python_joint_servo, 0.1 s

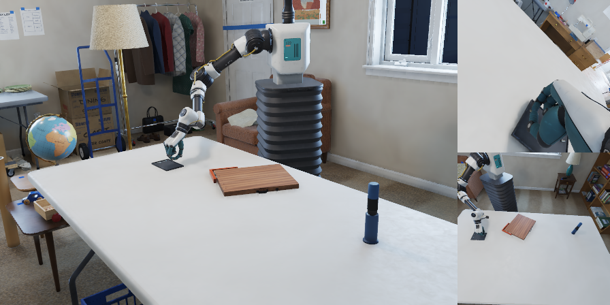R joints -31 55 85 9 -37 80, 285 -624 40, 3 -3 -100, 64 -77 4, 0, tips 18 40 105, 19 53 107, 7 45 63, -10 43 56, -22 42 51. Torso joints 420. Base. Camera 2346 -584 692, -95 10 -29, 12 99 -4
arm.servo_j([-0.534, 0.965, 1.480, 0.158, -0.642, 1.402])
arm.gripper.move(0.000)
arm.move_thumb(0.018, 0.040, 0.105)
arm.move_index(0.019, 0.053, 0.107)
arm.move_middle(0.007, 0.045, 0.063)
arm.move_ring(-0.010, 0.043, 0.056)
arm.move_little(-0.022, 0.042, 0.051)
torso.move(0.420)
base.move(0.000, 0.000, 0.000)

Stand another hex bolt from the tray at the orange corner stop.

arm.servo_j([-0.381, 0.875, 1.557, 0.147, -0.880, 1.342])
arm.move_thumb(0.018, 0.044, 0.104)
arm.move_index(0.020, 0.048, 0.104)
arm.move_ring(-0.011, 0.043, 0.056)
arm.move_little(-0.021, 0.042, 0.051)
